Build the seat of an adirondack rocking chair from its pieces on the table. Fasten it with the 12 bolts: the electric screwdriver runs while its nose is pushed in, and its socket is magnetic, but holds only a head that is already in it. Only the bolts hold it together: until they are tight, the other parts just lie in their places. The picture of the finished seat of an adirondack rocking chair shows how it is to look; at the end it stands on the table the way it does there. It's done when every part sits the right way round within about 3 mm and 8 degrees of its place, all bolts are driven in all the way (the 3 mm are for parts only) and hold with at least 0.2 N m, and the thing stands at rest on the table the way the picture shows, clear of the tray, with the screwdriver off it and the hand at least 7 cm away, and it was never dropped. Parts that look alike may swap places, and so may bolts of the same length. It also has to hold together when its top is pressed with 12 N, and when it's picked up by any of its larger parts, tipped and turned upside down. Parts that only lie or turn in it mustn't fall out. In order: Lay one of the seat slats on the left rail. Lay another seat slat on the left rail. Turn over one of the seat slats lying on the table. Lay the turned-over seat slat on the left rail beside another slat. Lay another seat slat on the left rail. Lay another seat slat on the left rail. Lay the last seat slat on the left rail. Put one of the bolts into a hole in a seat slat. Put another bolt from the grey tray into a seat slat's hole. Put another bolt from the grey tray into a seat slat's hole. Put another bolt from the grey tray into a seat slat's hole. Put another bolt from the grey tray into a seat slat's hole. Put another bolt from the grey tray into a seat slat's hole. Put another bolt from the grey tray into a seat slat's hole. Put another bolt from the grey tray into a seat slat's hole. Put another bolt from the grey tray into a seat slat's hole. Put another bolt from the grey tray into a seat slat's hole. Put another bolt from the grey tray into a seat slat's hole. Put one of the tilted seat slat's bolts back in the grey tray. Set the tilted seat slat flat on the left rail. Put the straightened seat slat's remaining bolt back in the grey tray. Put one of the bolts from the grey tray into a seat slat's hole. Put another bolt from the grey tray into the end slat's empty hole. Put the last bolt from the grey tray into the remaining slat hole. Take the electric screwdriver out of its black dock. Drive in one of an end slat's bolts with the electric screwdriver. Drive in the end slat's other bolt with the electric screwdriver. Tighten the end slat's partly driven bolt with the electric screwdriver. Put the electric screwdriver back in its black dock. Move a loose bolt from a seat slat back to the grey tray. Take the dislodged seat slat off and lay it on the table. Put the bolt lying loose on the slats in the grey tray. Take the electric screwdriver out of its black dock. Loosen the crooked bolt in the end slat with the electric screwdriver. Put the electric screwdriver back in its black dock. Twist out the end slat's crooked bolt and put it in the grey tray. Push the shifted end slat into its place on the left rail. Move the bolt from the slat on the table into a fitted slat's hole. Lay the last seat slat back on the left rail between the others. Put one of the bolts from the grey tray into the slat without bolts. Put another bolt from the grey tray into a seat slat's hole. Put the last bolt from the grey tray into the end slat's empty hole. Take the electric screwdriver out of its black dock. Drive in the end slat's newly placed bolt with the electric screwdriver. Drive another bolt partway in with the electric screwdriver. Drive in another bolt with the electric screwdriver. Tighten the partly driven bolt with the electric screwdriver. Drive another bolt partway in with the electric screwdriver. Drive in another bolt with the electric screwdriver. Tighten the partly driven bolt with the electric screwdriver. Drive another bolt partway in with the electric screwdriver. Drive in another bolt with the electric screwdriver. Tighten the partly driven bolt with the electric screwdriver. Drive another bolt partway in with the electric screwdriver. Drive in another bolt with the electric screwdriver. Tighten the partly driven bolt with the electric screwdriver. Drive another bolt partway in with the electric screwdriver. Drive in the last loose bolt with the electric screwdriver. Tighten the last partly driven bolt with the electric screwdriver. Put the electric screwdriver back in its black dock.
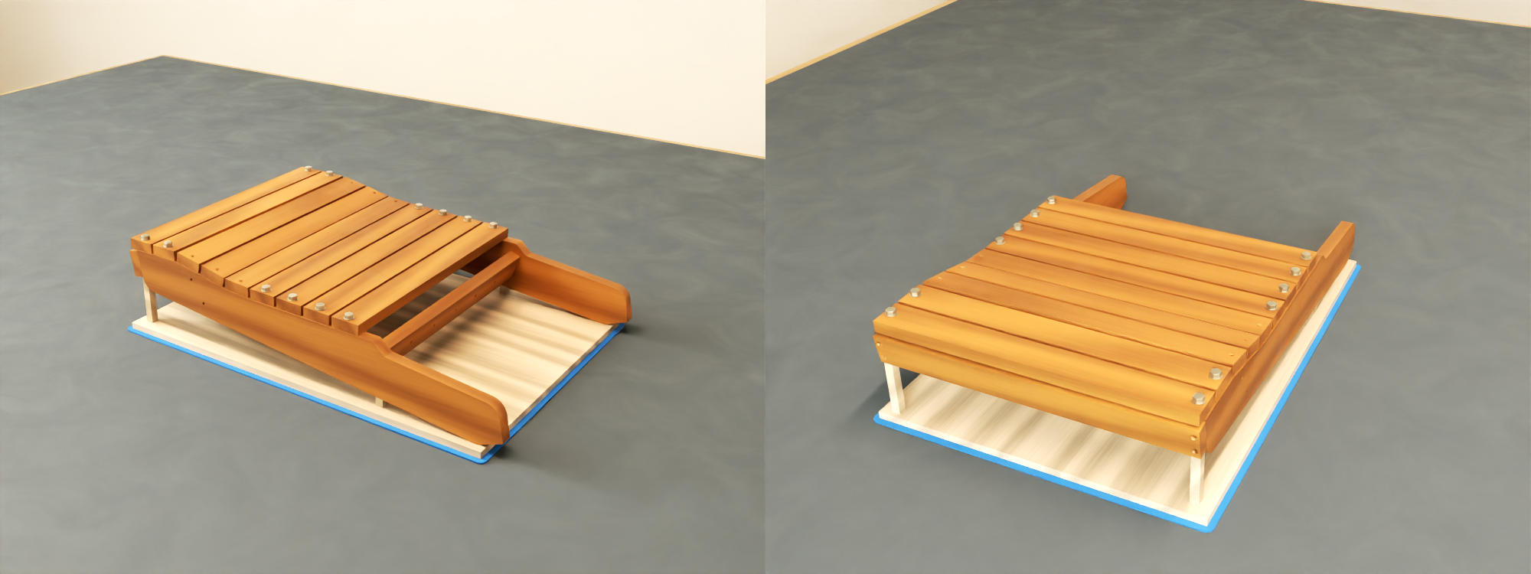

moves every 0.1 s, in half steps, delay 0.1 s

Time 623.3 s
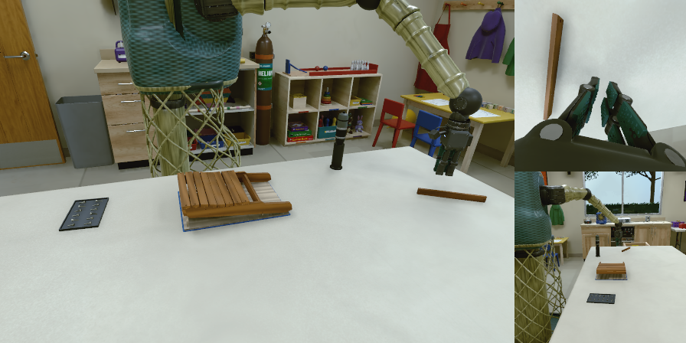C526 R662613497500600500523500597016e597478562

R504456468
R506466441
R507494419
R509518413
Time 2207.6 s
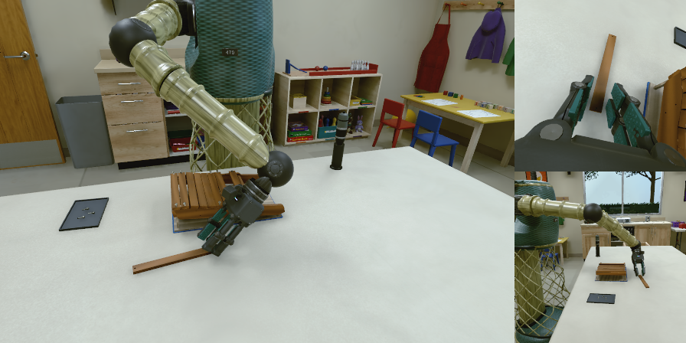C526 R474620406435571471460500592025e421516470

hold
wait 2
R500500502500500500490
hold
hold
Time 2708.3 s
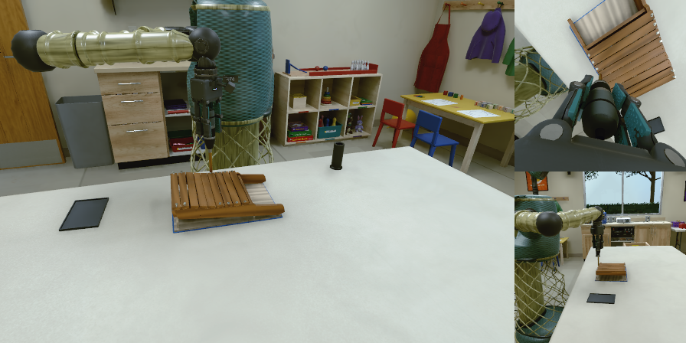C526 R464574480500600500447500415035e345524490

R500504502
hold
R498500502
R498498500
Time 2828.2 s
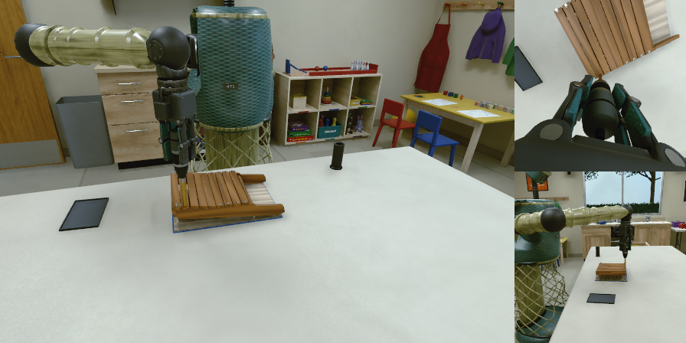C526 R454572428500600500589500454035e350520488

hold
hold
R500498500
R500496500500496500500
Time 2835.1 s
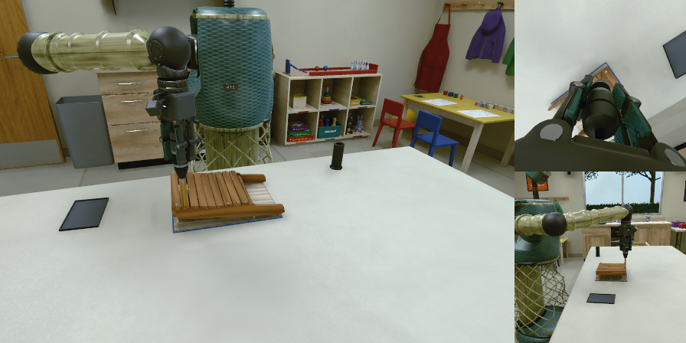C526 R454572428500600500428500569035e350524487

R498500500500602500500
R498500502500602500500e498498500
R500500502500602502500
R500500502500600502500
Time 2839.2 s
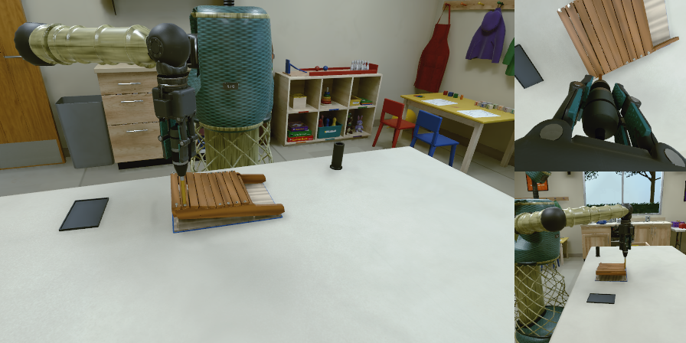C526 R454571428500600500590501456035e350519488

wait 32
R500494504500496498500
R497482510500484498500
R493476518500468500500e488498507
R494480524500450500500
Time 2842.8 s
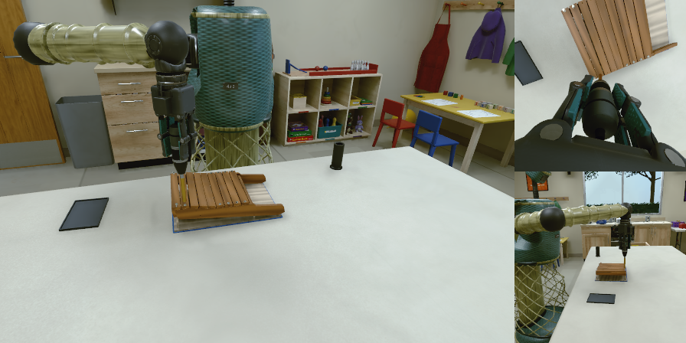C526 R454569429500600500593500464035e349519488

R494492526500438500500
R492496527500432500500
R492496527500432500500e485508509
R494496526500432500500
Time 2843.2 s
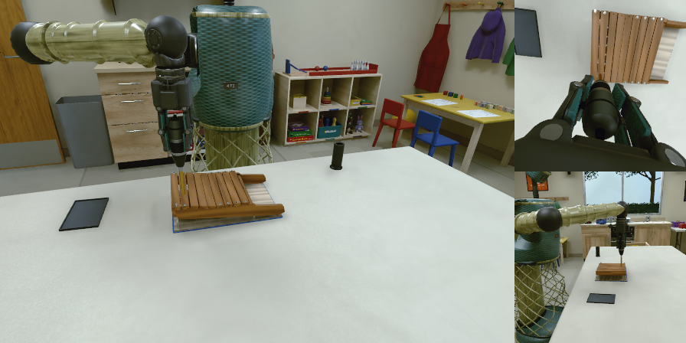C526 R452568435500600500600500510035e346519490

R494498524500432500500
R492496527500432500500e487506509
R492496527500432500500
R492498527500430500500
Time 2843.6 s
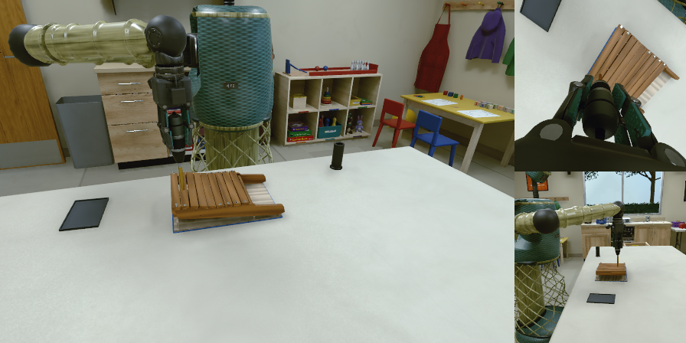C526 R450568441500600500582500558035e342520492

R492496525500430502500e489506509
R494496526502432502500
R494496526502432500500
R494496526500432500500
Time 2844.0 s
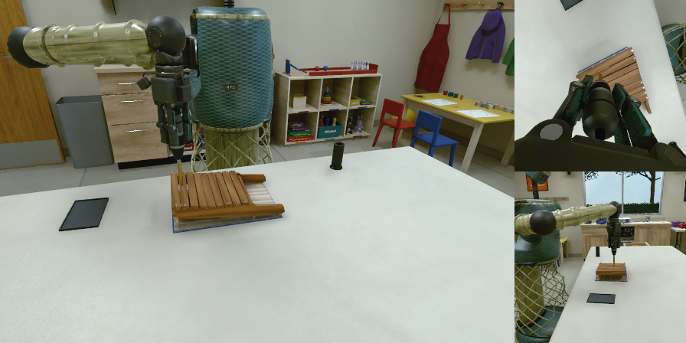C526 R448568445500600500548500588035e339522494

R492498527500432500500e485510509
R492498525500430500500
R492498525500430500500
R494498526502432500500
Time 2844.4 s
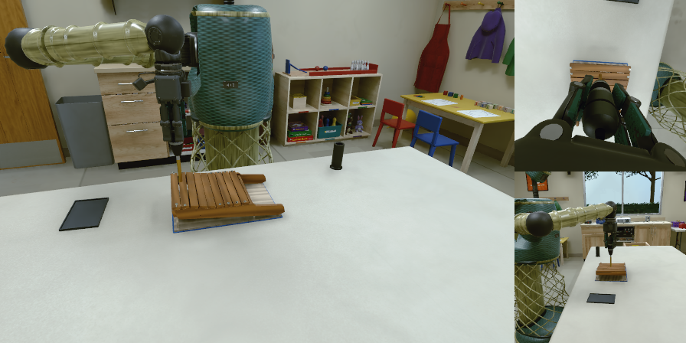C526 R447567451500600500497500600035e336523497

R494496524502432500500e489508509
R494496524500432500500
R492498527500432500500
R492496527500432500500e489506511
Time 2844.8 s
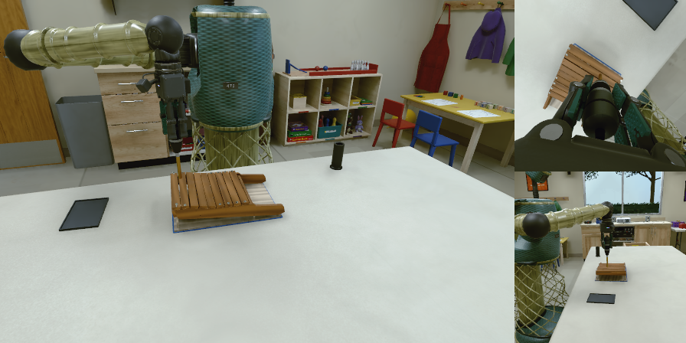C526 R445568457500600500443500582035e333524499

R494498526500430500500
R494498526500430502500
R492494527500432502500
R492496527502432500500e489510509
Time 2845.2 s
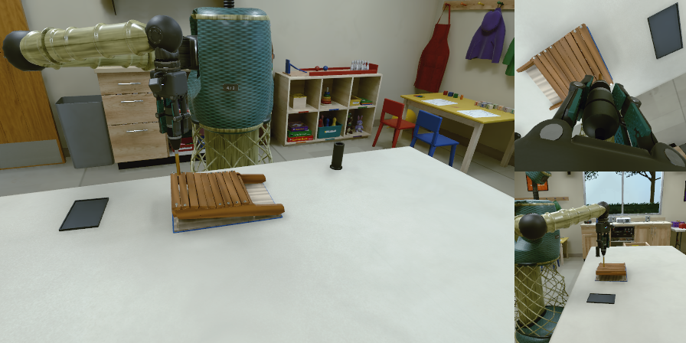C526 R443568462500600499412500548035e331525501

R494496524502432500500
R494500524500432500500
R494502526500438500500
R492506529500452500500
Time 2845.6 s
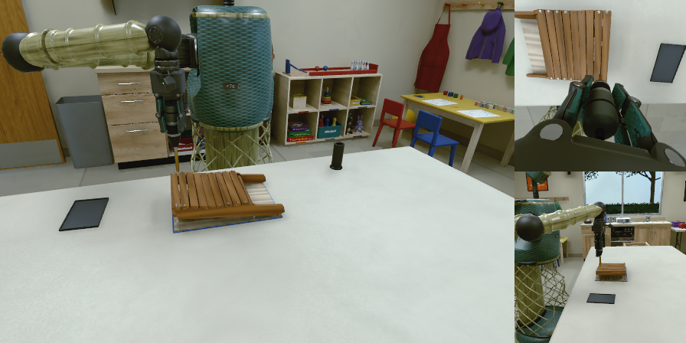C526 R441568468500600500400500493035e328526503

R492510525500470500500e487514511
R495506514500486500500
hold
R502500502
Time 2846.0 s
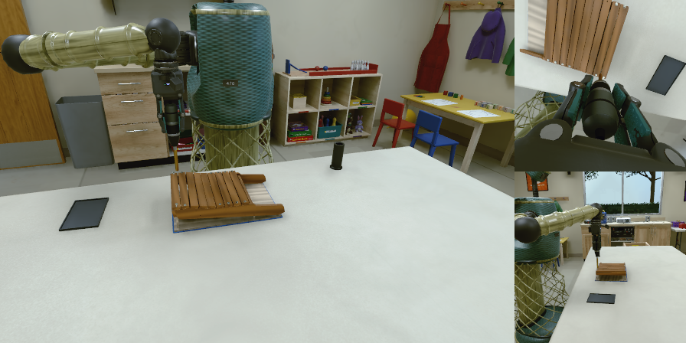C526 R440569472500600499403500474035e325528506

hold
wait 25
R502496502
R506494506
R513492509
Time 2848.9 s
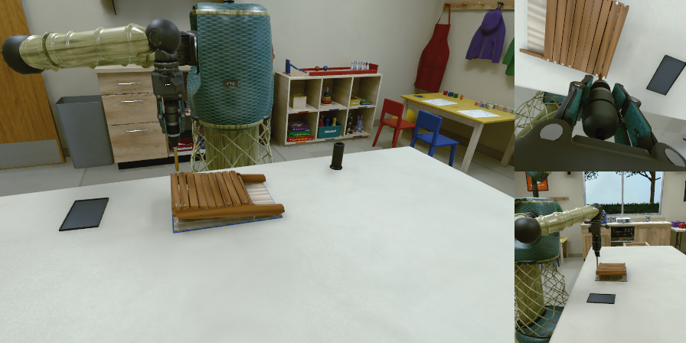C526 R440570472500600500403500475035e325528506

R515496509
R512504507
R506508504
R502506502
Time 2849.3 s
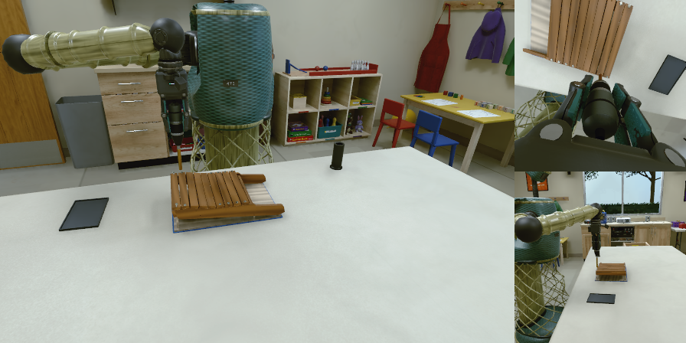C526 R442570473500600500403500475035e327528504

R500504502
hold
hold
R500498500
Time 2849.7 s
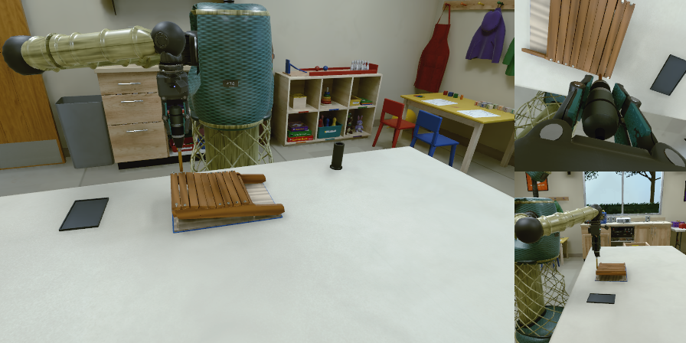C526 R442571474500600500403500475035e327528504

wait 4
R502498500
R502500500
R502500498
hold
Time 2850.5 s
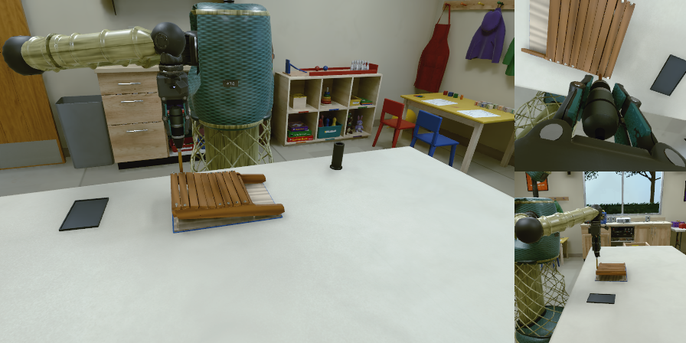C526 R442571474500600500403500475035e327529504

R504498500
R504498502
R502498504
R500500504
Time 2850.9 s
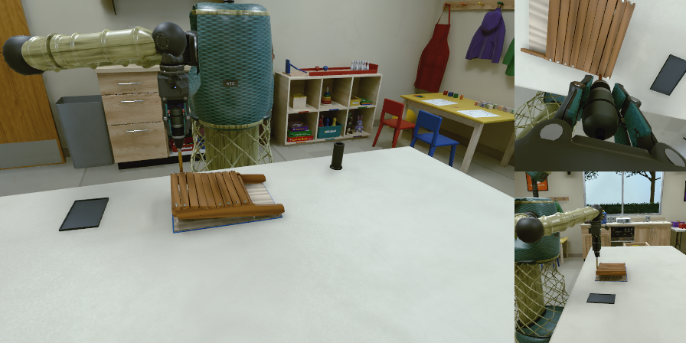C526 R443571473499600500403499475035e328528504

R498500504
R496500502
R498500498
R500502496
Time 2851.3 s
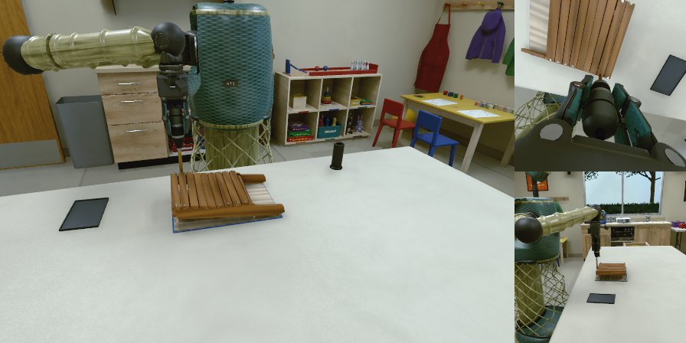C526 R442571474500600499403500474035e326528505

hold
R502502498
R504502500
R504502502
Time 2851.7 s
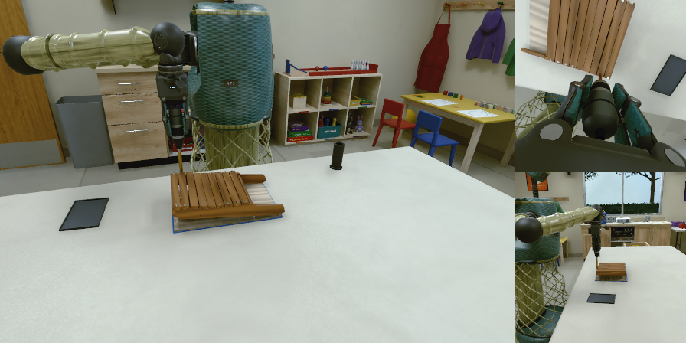C526 R442572473500600500403500475035e327529504

R502502502
R500502502
hold
R500504500
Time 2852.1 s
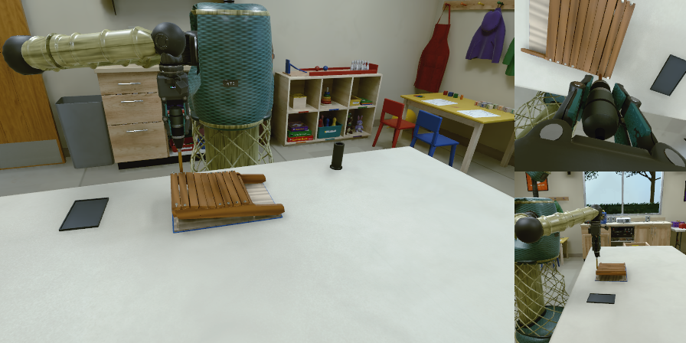C526 R442572474500600500403500475035e327528504

R502506500
R502506500
hold
R500504500
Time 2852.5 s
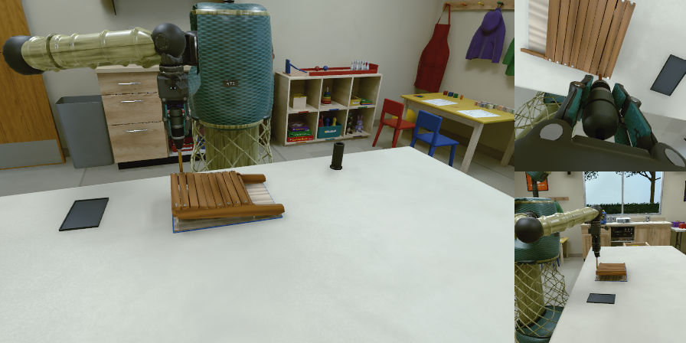C526 R442572474500600500403500475035e327528504

hold
hold
hold
R502504500
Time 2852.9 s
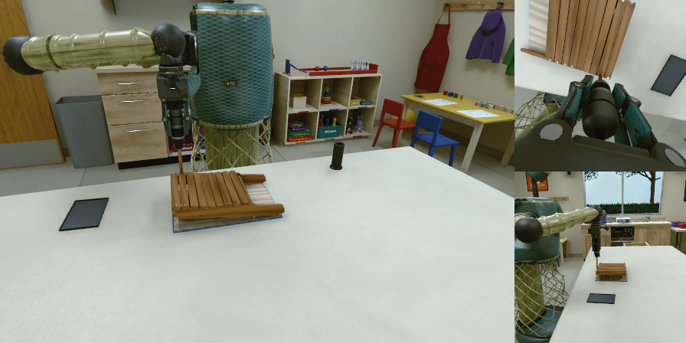C526 R442572474500600500403500475035e327529504

R502506500
R502508500
R500508500
hold
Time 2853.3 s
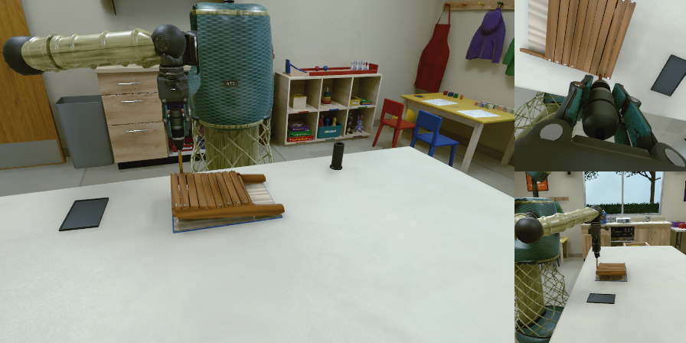C526 R442573474500600500403500475035e327529504

R500506500
hold
R502506500
hold
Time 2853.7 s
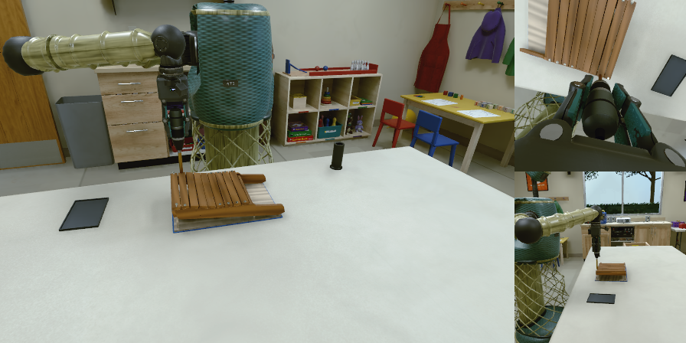C526 R442573474500600500403500475035e327529504

hold
hold
R500506500
hold
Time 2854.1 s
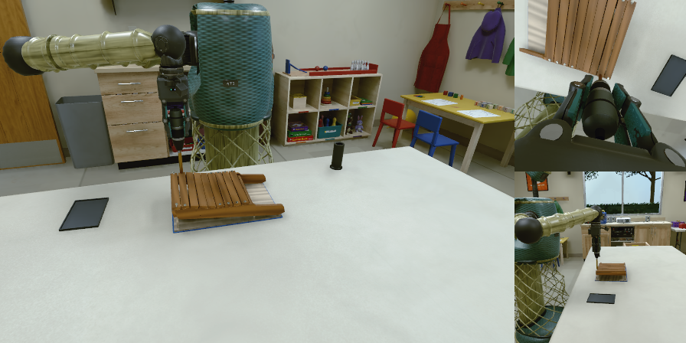C526 R442573474500600500403500475035e327529504

hold
R502506500
hold
hold
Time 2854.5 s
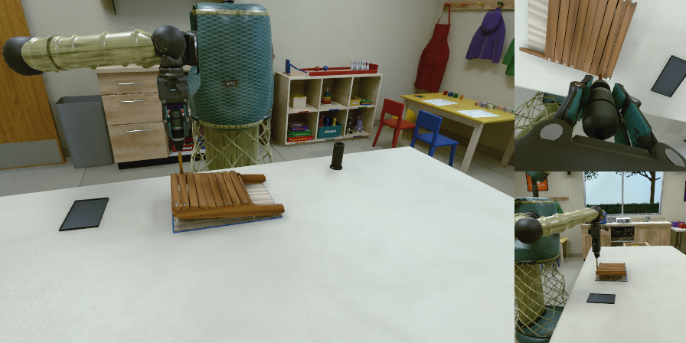C526 R442573474500600500404500473035e327529504

hold
R500506500500500500500
hold
hold
